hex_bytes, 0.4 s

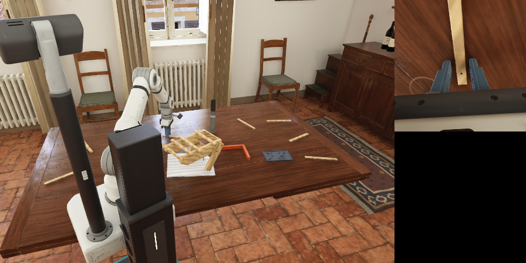R -187 859 1430, 0 100 0, -20 0 -98, 28. Base. Camera 874, 0 50 86, 100 0 0

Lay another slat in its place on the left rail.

7FF7FF806800800800E56800800800
